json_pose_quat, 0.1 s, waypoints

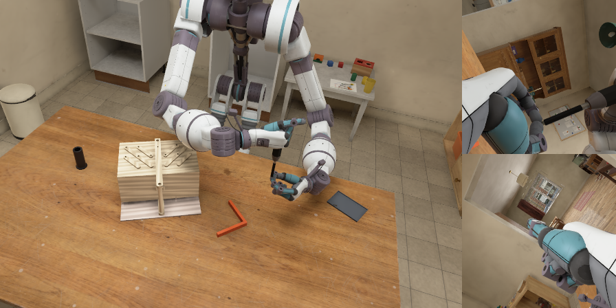R 553 343 441, -91 41 4, 41 91 1, 0, tips 84 118 99, 32 46 76, 7 44 71. L 626 315 226, 18 -93 31, -98 -20 -3, 0, tips 24 -50 133, 28 -65 135, 9 -56 79. Base. Camera 1587 381 1150, -74 -17 -65, -29 95 8
{"right": {"position": [0.553, 0.343, 0.441], "rotation": [0.705, -0.143, -0.677, -0.153], "gripper": 0.000, "thumb": [0.084, 0.118, 0.099], "index": [0.032, 0.046, 0.076], "middle": [0.007, 0.044, 0.071]}, "left": {"position": [0.626, 0.315, 0.226], "rotation": [0.505, 0.448, -0.381, 0.632], "gripper": 0.000, "thumb": [0.024, -0.050, 0.133], "index": [0.028, -0.065, 0.135], "middle": [0.009, -0.056, 0.079]}, "base": [0.000, 0.000, 0.000]}

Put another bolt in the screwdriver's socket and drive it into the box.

{"right": {"position": [0.551, 0.344, 0.442], "rotation": [0.704, -0.144, -0.678, -0.156], "index": [0.032, 0.049, 0.075], "middle": [0.007, 0.047, 0.069]}, "left": {"position": [0.626, 0.316, 0.225], "rotation": [0.505, 0.448, -0.383, 0.630], "gripper": 0.001, "thumb": [0.025, -0.054, 0.131], "index": [0.028, -0.063, 0.134], "middle": [0.009, -0.055, 0.080]}, "base": [0.000, 0.001, 0.000]}
